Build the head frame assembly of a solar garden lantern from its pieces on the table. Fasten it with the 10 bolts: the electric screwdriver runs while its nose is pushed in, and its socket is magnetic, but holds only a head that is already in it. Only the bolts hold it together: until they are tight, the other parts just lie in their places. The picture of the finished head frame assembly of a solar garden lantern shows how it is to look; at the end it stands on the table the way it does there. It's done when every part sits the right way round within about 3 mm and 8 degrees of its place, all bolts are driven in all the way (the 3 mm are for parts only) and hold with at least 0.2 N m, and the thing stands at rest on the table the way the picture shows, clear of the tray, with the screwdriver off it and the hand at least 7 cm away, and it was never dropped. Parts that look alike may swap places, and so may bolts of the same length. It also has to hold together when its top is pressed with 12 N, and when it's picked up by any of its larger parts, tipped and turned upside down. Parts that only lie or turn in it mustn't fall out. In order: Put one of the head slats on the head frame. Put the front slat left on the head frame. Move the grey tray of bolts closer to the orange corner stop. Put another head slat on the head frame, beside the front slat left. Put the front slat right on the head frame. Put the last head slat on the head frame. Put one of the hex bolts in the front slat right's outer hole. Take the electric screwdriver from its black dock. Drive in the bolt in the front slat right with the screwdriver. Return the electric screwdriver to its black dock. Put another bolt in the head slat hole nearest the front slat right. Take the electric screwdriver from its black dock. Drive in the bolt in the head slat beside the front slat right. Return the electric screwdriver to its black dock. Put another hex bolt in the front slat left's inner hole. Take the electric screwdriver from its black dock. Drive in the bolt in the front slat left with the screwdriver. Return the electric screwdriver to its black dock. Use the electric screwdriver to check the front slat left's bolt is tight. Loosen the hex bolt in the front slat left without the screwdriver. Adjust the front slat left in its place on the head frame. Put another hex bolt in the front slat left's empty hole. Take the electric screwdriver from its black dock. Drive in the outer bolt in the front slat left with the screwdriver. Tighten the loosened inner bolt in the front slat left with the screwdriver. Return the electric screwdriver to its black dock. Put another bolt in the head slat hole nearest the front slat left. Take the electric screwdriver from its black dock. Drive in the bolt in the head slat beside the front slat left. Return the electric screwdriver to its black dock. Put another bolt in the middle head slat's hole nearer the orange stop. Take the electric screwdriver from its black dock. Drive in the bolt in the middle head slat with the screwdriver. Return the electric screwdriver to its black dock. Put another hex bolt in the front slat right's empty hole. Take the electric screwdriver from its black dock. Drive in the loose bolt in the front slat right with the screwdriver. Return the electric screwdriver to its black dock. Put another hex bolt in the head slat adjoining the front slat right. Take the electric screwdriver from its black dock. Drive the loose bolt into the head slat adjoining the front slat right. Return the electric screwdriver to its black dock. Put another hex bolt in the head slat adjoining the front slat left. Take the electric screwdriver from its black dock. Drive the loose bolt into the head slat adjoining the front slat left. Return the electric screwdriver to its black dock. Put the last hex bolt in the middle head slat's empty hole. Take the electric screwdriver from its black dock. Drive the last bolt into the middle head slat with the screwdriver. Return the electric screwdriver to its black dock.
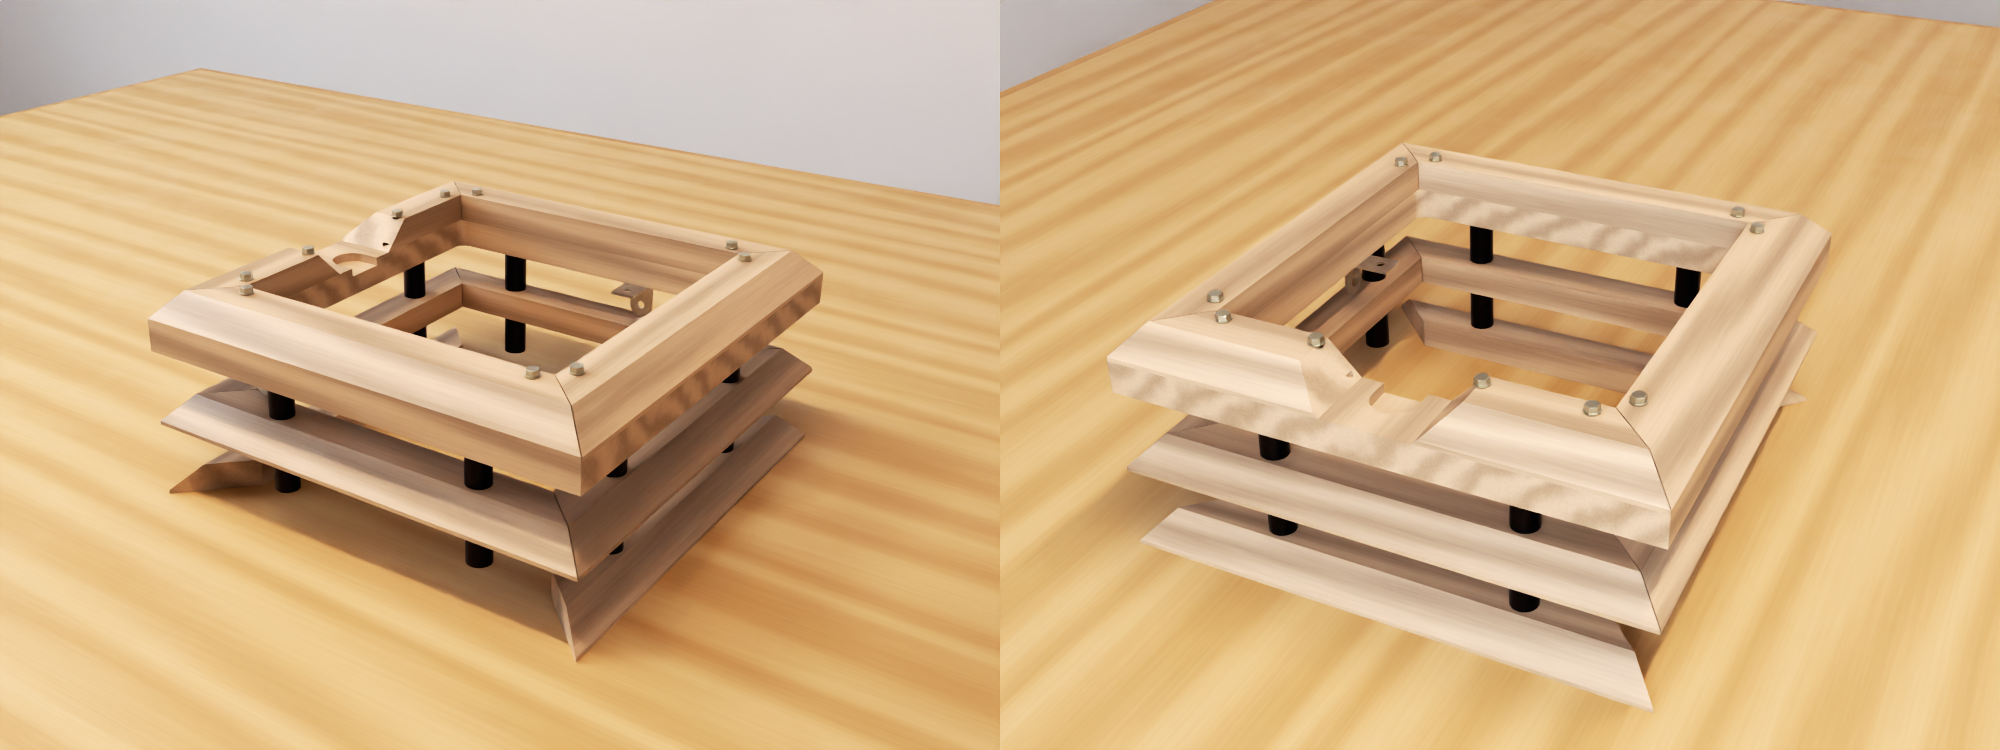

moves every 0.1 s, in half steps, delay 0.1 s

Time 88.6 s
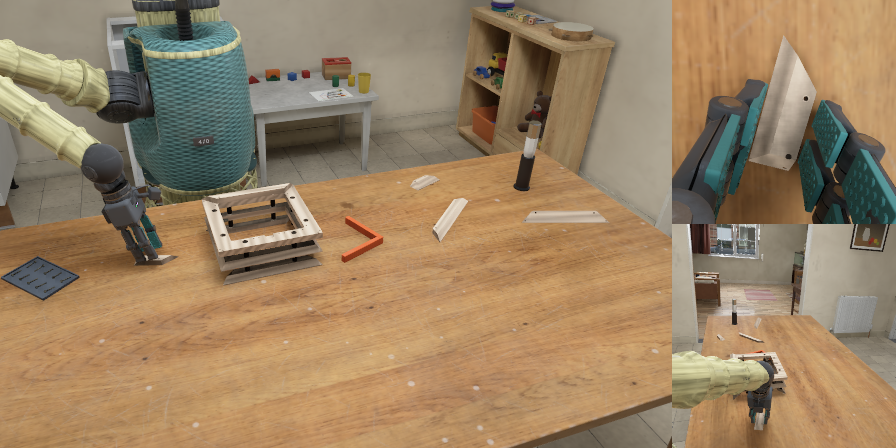C533 R391699523526597502505500400037e277586560

R498512501
R500508500
R501506502
R501506502e497508497
hold
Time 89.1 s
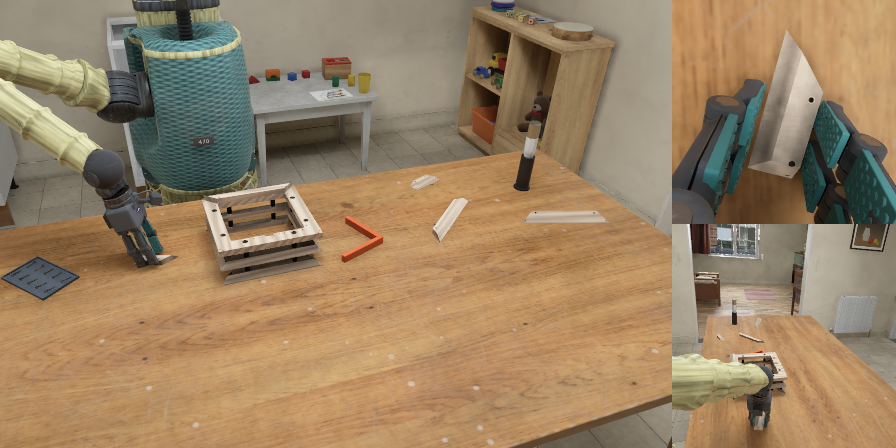C533 R391702523525597501505500400037e278587559

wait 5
R500504500500500500493
hold
hold
R501504502502500499504
hold
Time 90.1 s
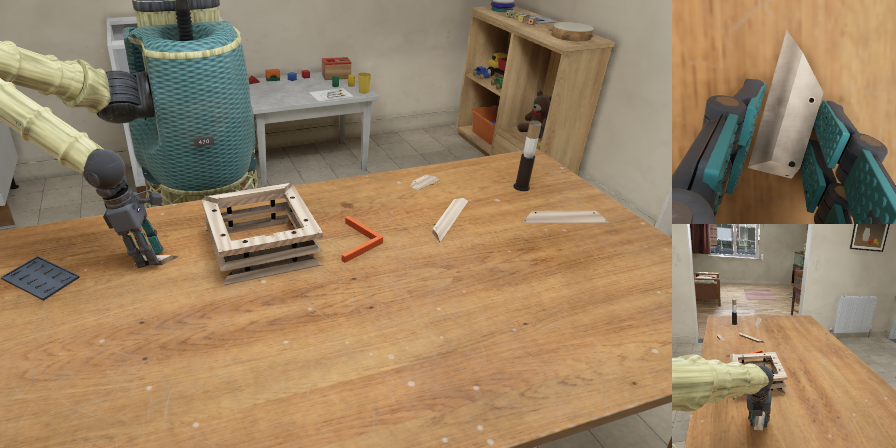C533 R391702523525597501505500400037e278587559

R501504502500500500490
hold
hold
hold
R500504500502500499508
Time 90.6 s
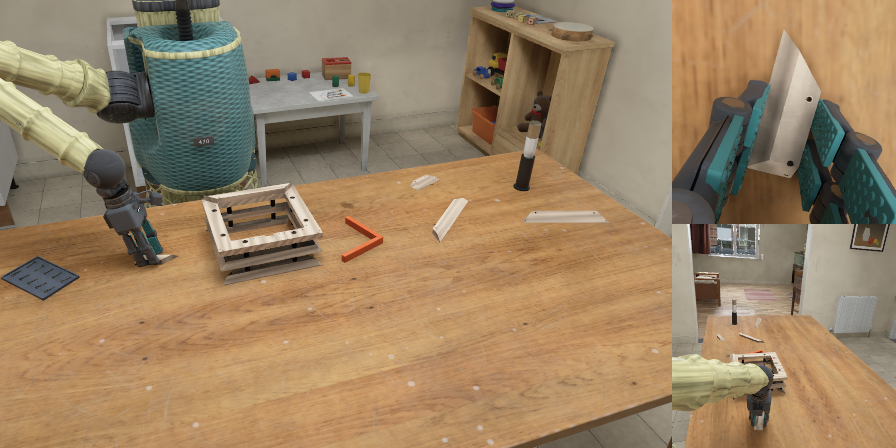C533 R391702523525597501505500400032e278587559

hold
hold
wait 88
R502498499
R502488499
R502470499
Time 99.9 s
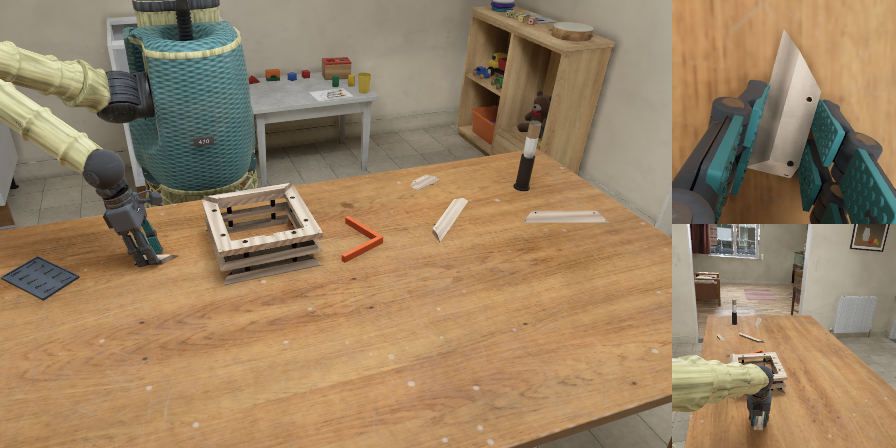C533 R391701523525597502505500400032e278587559

R502454499
R504432499497500497500
R509416498496498495500e474486529
R516410495491494489500
R530414489485490481500
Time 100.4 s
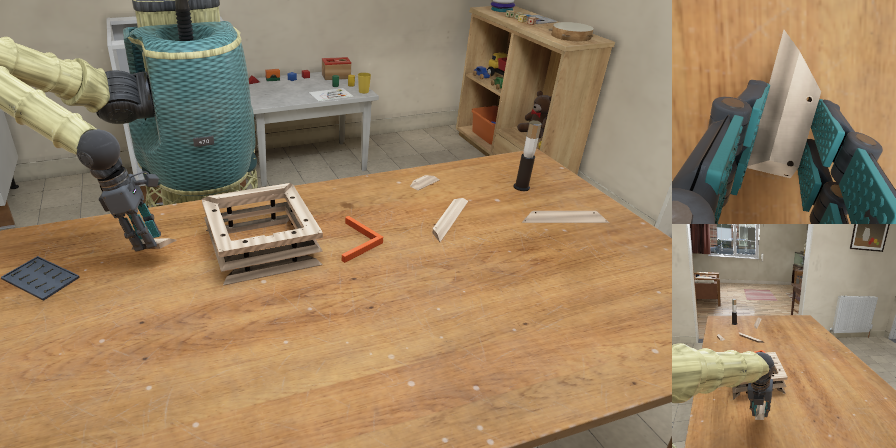C533 R392687522528596500505499400032e274584564

R541430484476486470500
R553450483468484464500e461528509
R556472480466486461500
R559486481466488461500
R560492479473498463500
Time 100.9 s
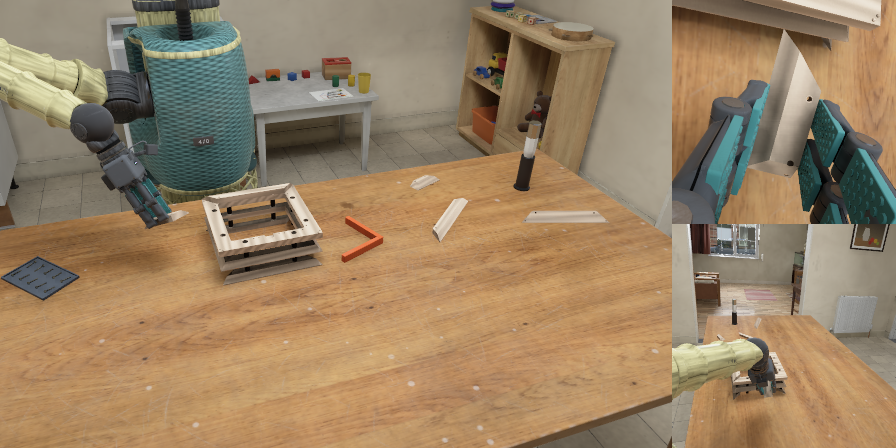C533 R405670517555582482514470405032e265588568

R560494479482510465500e535468495
R550496485501524473500
R535498492521536481500e554450500
R526498494534544485500
R521500494538548487500e538478493
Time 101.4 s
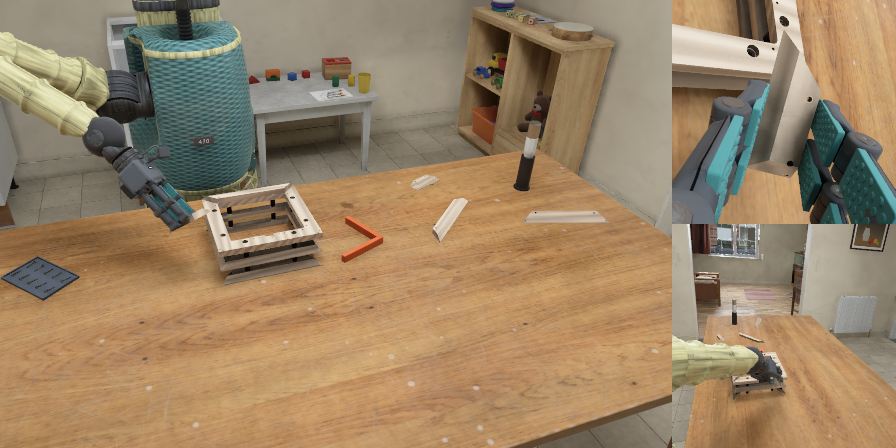C533 R417669513568567469491466406032e275579567

R519502495540550489500
R519500495538552487500
R521498494538554487500
R521496494539554484500e528496487
R521498494537554485500
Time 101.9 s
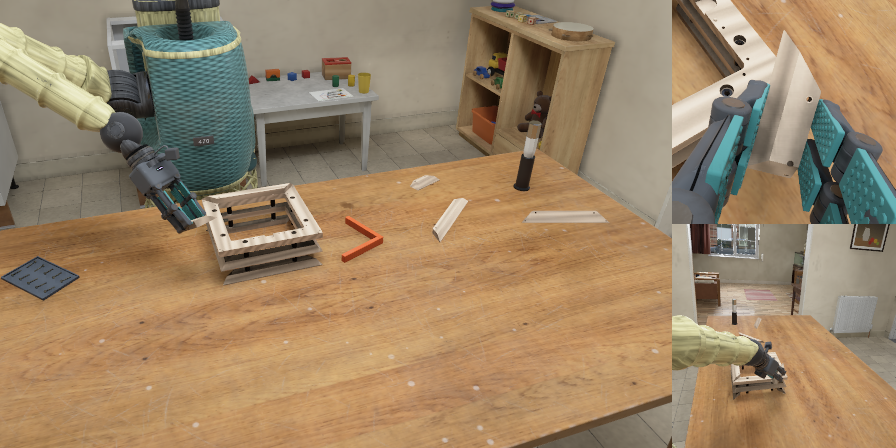C533 R422669512560571464446503416032e284575565

R519500495536554484500
R521500494533554484500e530498486
R521496494532556482500
R521498494532556482500
R522498495531556480500
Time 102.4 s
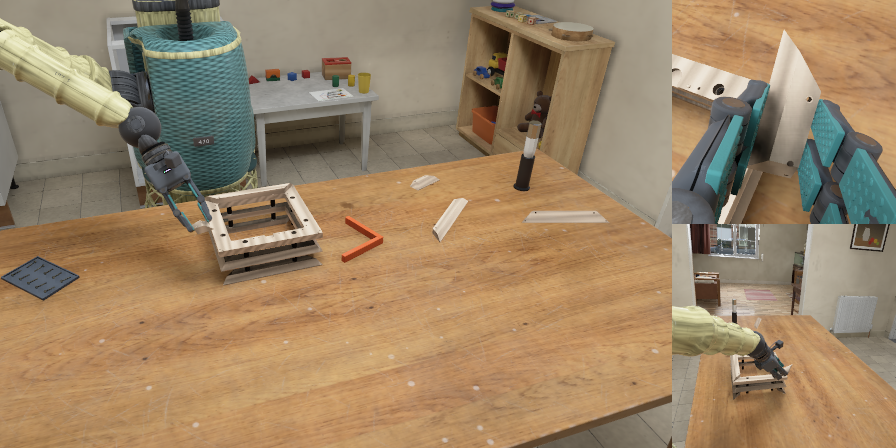C533 R427669510552575459416536459032e292573561

R521498494529558482500e534496488
R519498492528558480500
R519498492526558479500
R521498494525558480500
R528496493526556487500
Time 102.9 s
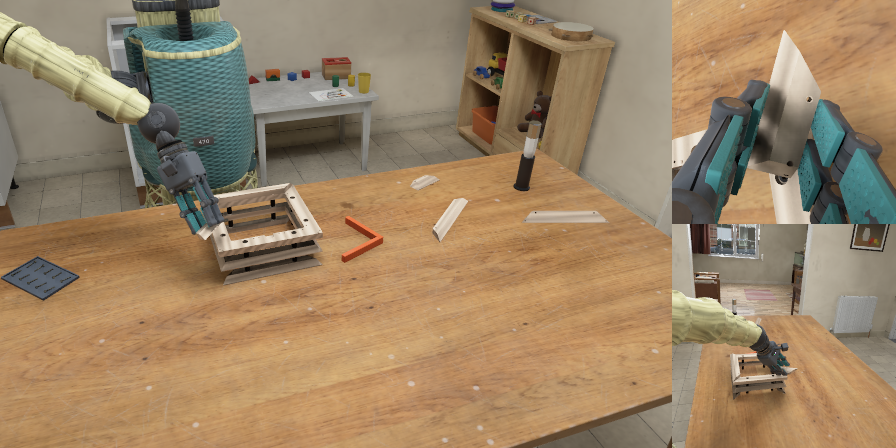C533 R432668508543578455418555517032e302572558

R534496491529554495500e570486487
R541498487532552505500
R544498488533546515500e601494482
R547498488532540523500
R548496487531536529500
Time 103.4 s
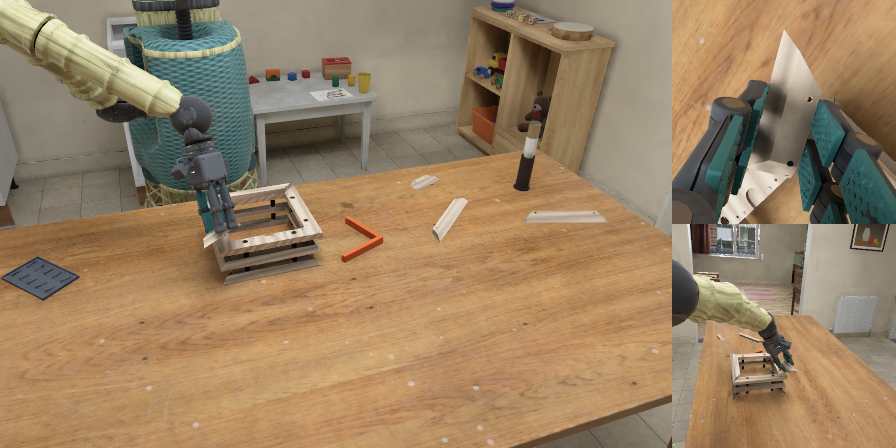C533 R441668505522589461440544567032e322569555

R546498486528534531500e623516483
R543498486524530530500
R536498487519526526500
R531498490515522524500
R525502493511518520500
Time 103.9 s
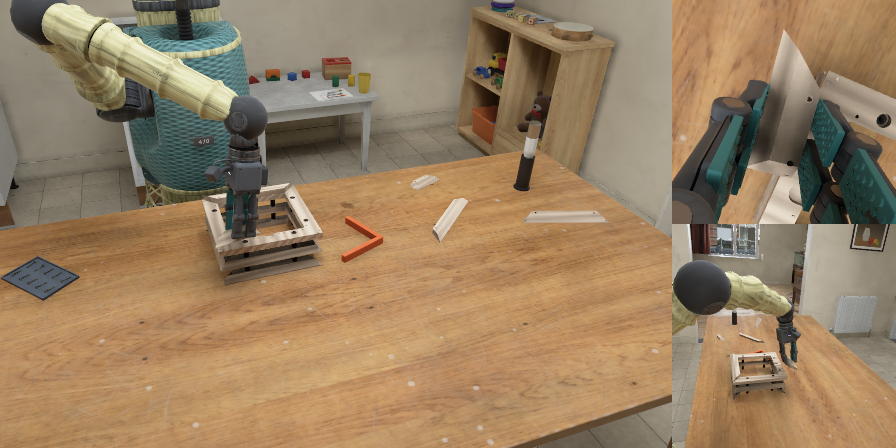C533 R453667501488598483457510590032e352573551

R519506495507512515500
R509510498503508507500
R503512500
R501508502500500500500
hold
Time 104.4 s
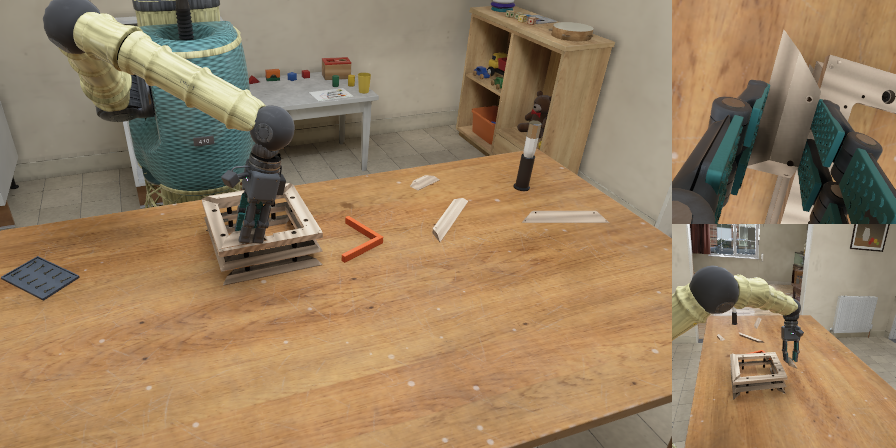C533 R457669500476597491466500594032e365577551

hold
hold
hold
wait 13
R498500504e495504497
R494500512
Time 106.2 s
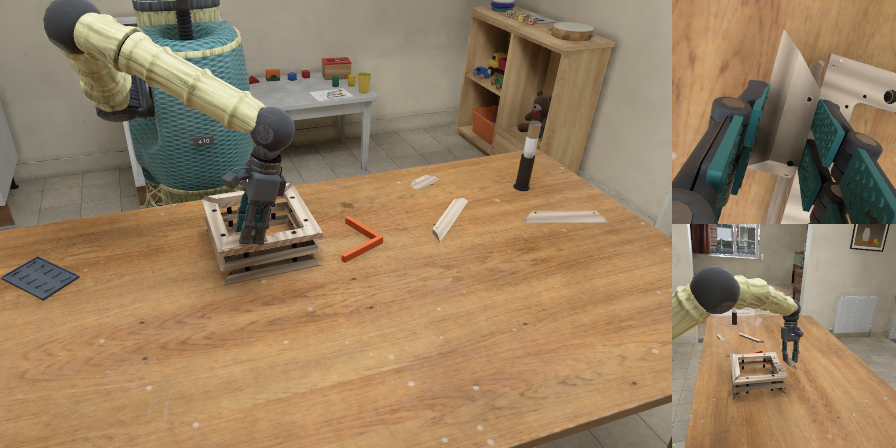C533 R457669500476597491466500594032e366577551

R490502523
R488502536
R486506540e484486505
R488508533
R492510522
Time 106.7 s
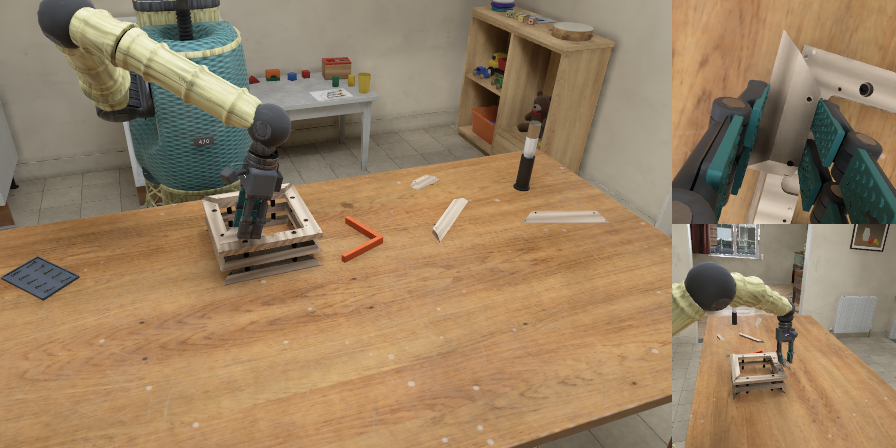C533 R455670507476597491466501594032e362574552

R496510511
R498508504
R500504500
hold
hold
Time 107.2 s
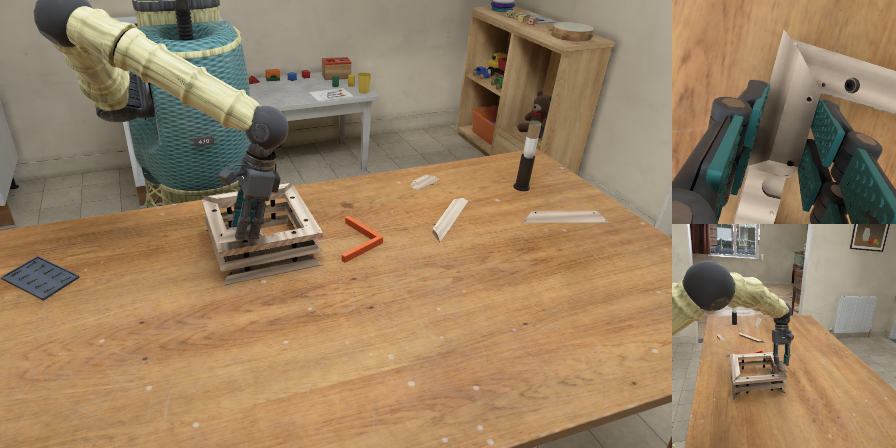C533 R453673510476597491466500594032e361573552

hold
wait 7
R498506501
R498510501500502500500
R500512500
R501510502
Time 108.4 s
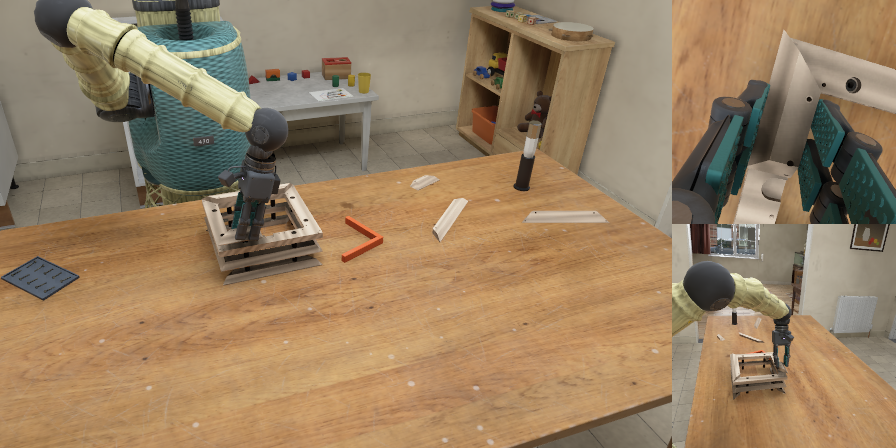C533 R453674510476597491467500594032e361574552

R501510502
R500508500e501508494
R500508500
R500508500
R500506503
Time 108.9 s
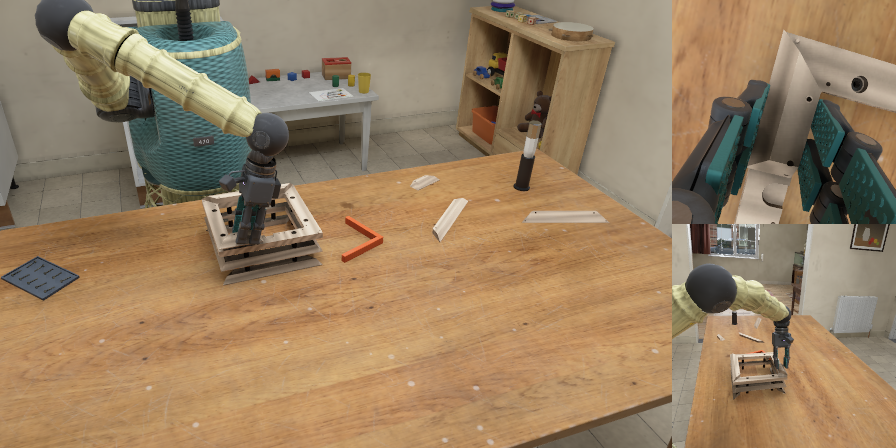C533 R453677510476597491467500594032e362575551

R498506501
R499506498
R500506500
R500500500
hold
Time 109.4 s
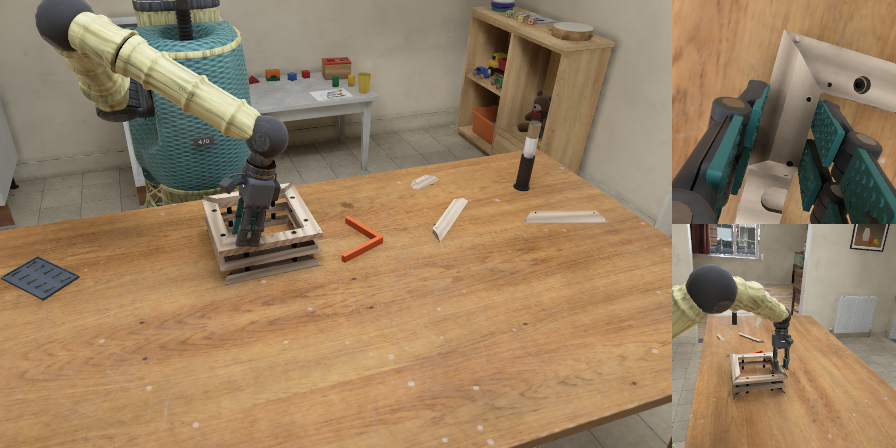C533 R453678510476597492467500594032e362575551

hold
hold
hold
hold
hold
hold
hold
hold
R500502500
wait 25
R497500500
hold
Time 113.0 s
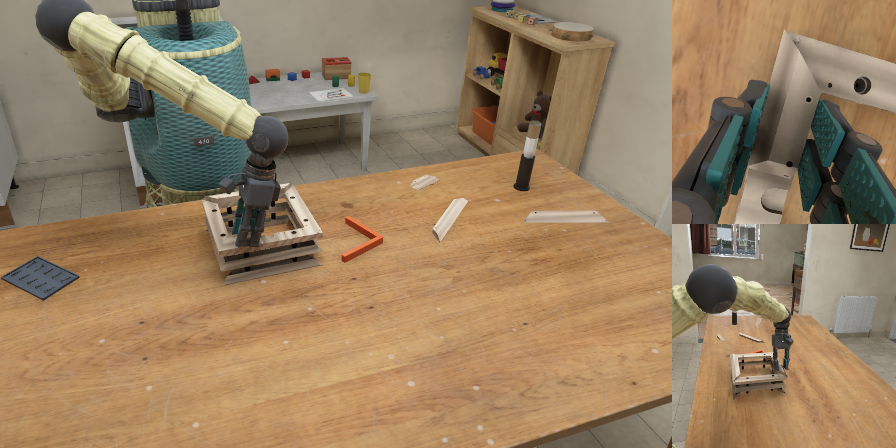C533 R453678510476597492467500594032e362575551

hold
R500502500
hold
hold
hold
hold
hold
hold
hold
hold
hold
R501500502
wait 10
R500500500500500500515
R500500500500500500511
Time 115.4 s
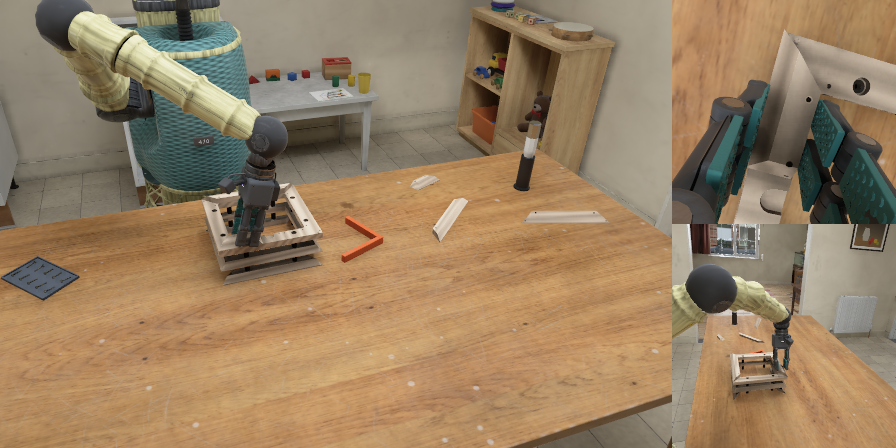C533 R453678510476597491467500594032e362575551

hold
hold
R501500502
R501502502502500496500
R501504502504500492500
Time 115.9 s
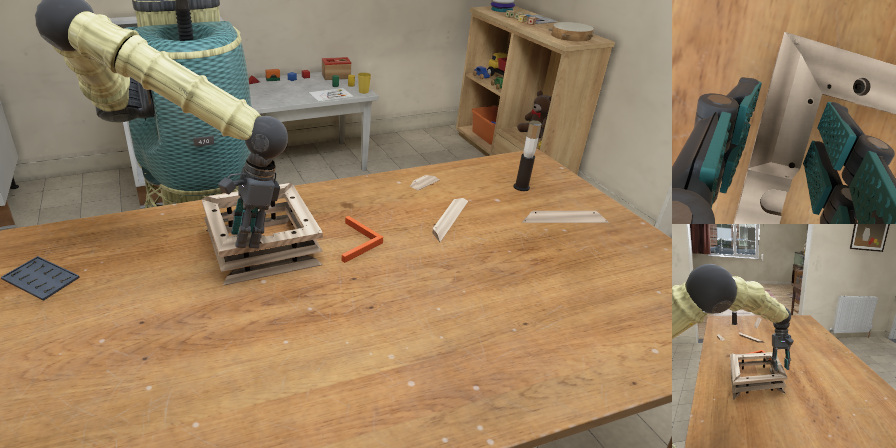C533 R453678510476597492467500594043e361575551

R500508500506500485500
R501510502508498478500
R501510502510498474500e439524475
R501508502508500475500
R502508499506500482500
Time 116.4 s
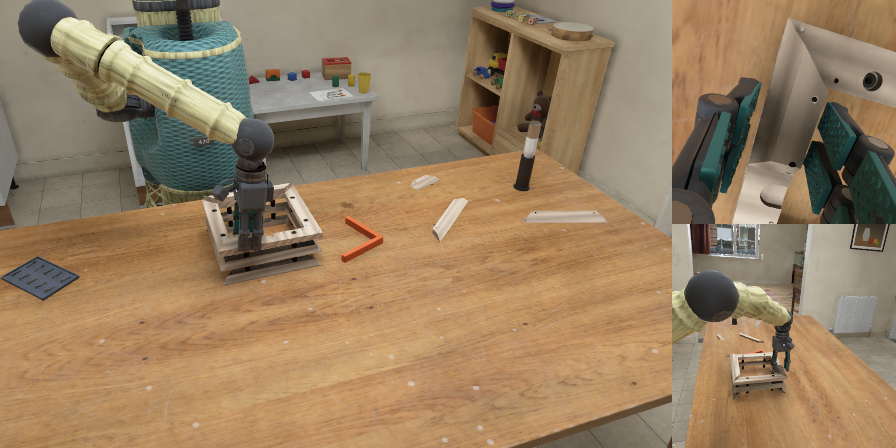C533 R453680510491600497466500594043e352578547

R503504500502500490500
R501502502502500496500
hold
R500500503
R501500502500500500487
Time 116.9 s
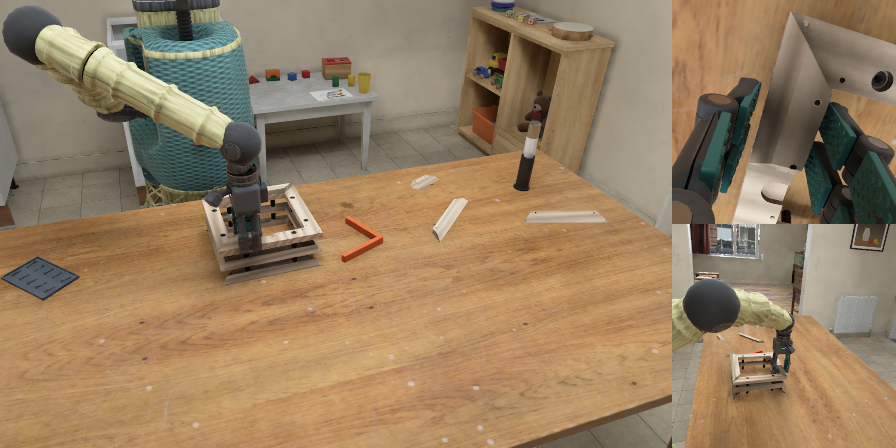C533 R453681510500600500466500594043e346581545

hold
hold
hold
hold
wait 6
R500500500500502500513
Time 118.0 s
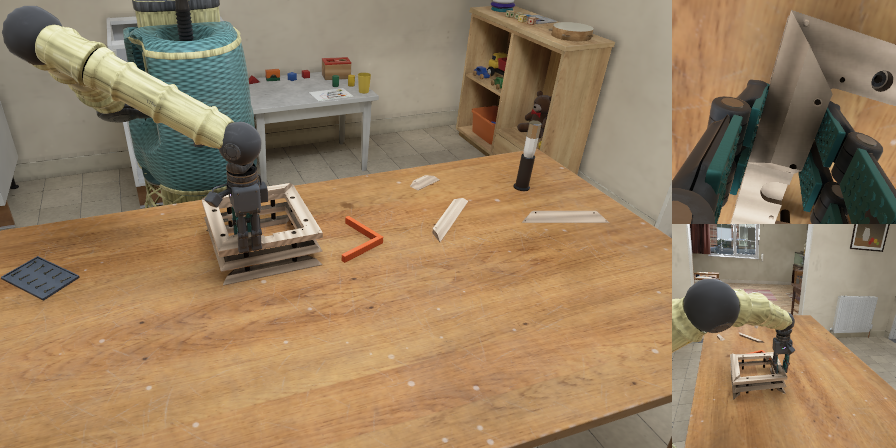C533 R453681511500600500465500594033e346581545

hold
hold
hold
hold
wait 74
R501496502
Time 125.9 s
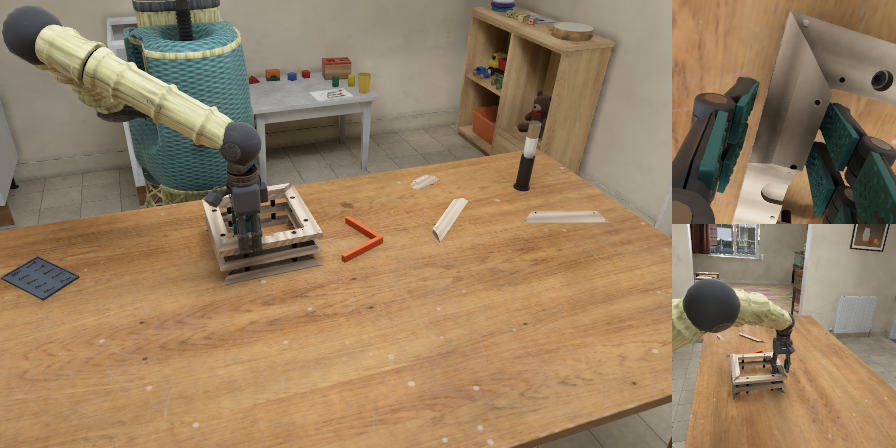C533 R453682511500600500466500594046e347581545

R501488502
R498474501e491494502
R497458500500498500500
R486446499500494500505
R472440500500486500500e462484510
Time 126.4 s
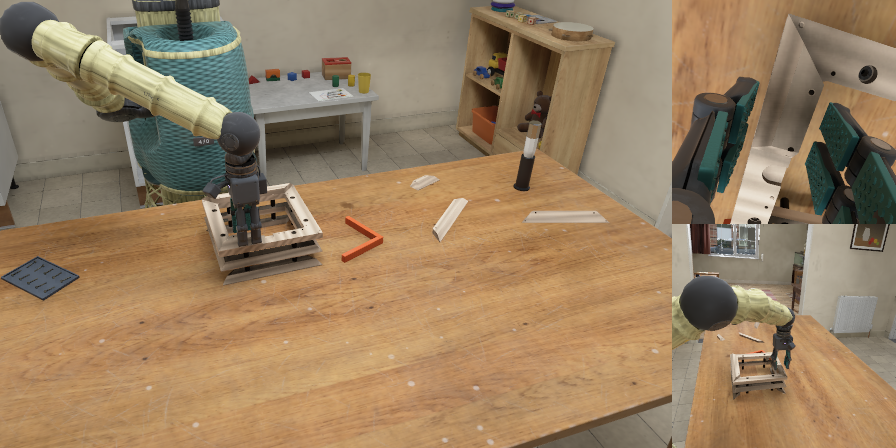C533 R453675511500600500465500594046e345579546

R456452500500478500505
R442480498500472500500
R430502500500466500505e427512495
R423510503501462502500
R417514503501460502504e417522495
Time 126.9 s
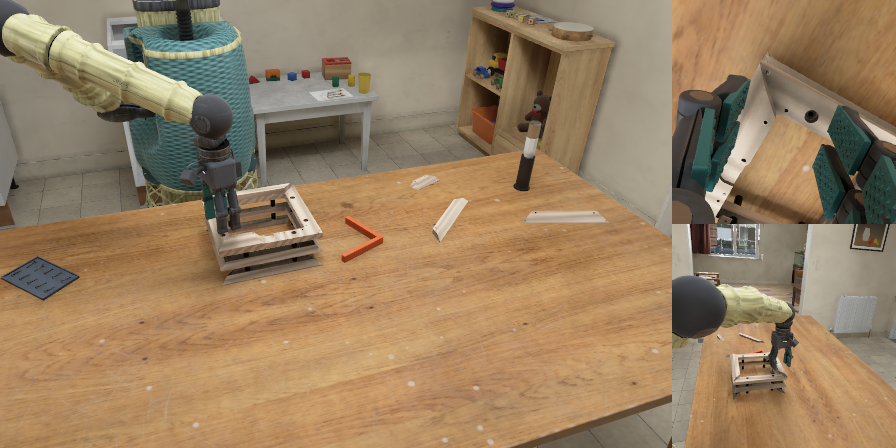C533 R438668511500600500443500582056e330577547

R419516501500458500500
R419516501500458500504e416526501
R417514503501460502500
R416514501501460502504e420528506
R418514500501460502500
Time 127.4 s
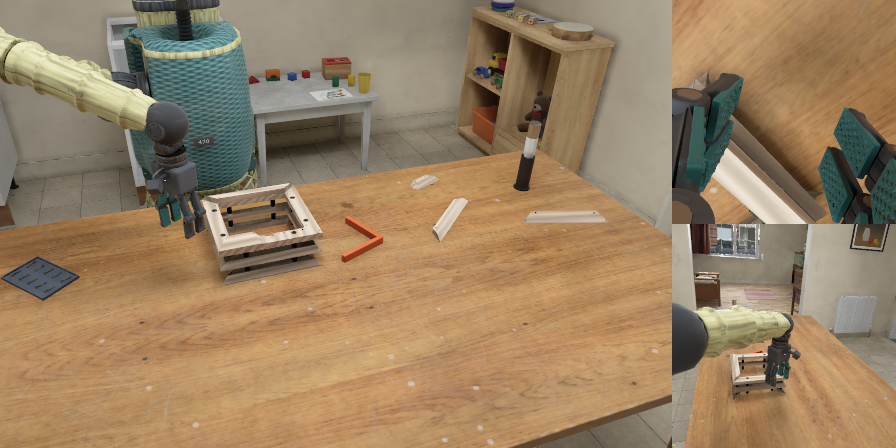C533 R416672511500600500416500555069e307584547

R416514498501458502504e419534511
R418514500500458500500
R416514501498460501504e419536517
R416514501500460503500
R417516503501460502504
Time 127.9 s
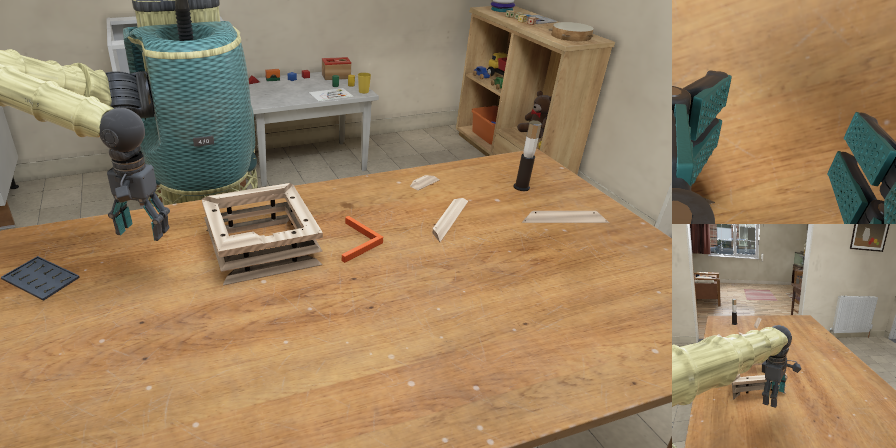C533 R393676511500600500402500519078e285593551

R416516501501460502500e422544527
R415514500500458500504
R415514500500458500500
R416512501500460503504
R417512503500460503500e431546535
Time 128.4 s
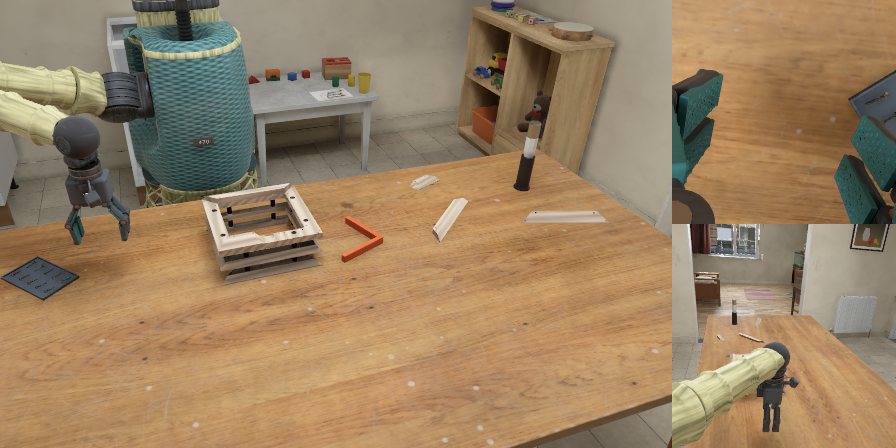C533 R370680511501600500402501480091e263604559

R418514504501460502503
R420516503500460500500
R422514502498458501504
R423512503500458503500
R422514502501460502503e447554543
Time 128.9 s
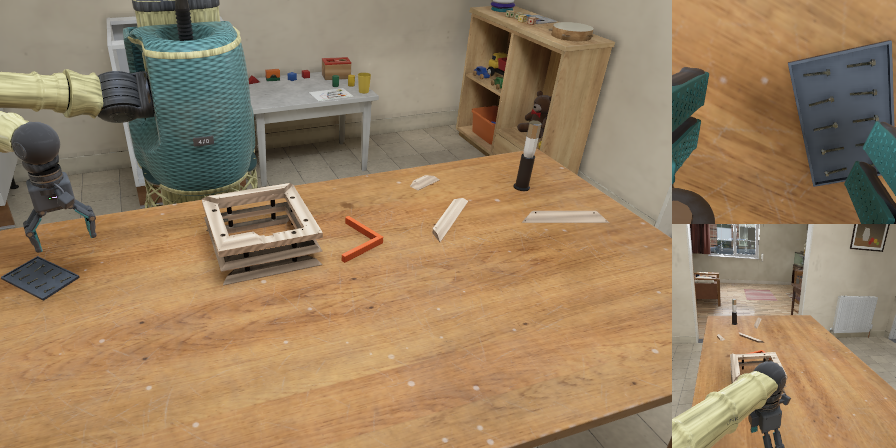C533 R348684512501600500417500444100e245616570

R423516500501462502500
R425514499500464503503
R434510502498468501500
R446510503500472500500
R456512500501476502500
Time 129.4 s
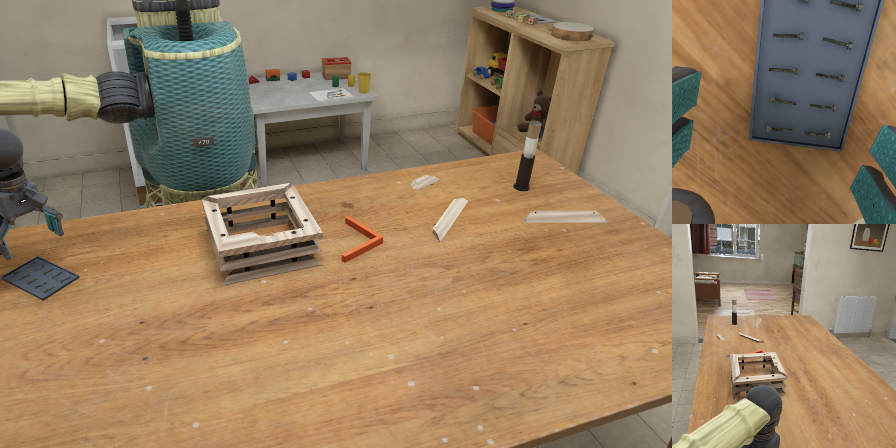C533 R328688512501600500440500420107e232630582

R473518496500482503503
R494524492498490501500
R505522493500496500500
R508516494
R506508498
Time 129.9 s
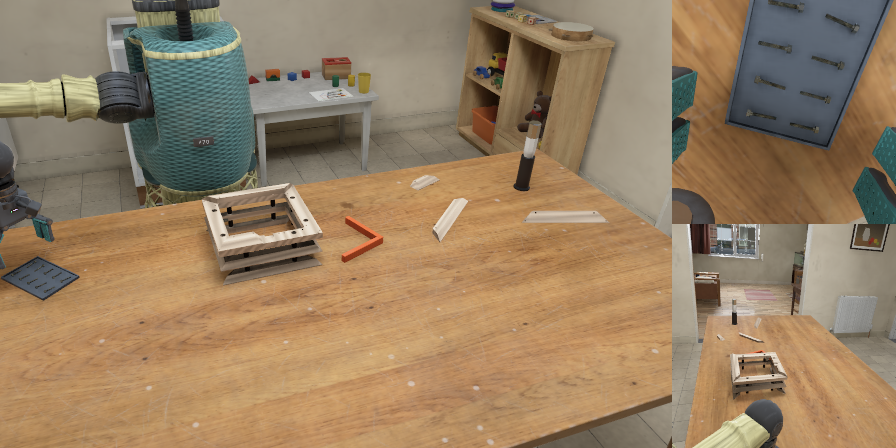C533 R324693511500600500450501413110e229635585

R504502499498500501500
hold
hold
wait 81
R502500499
R505504496
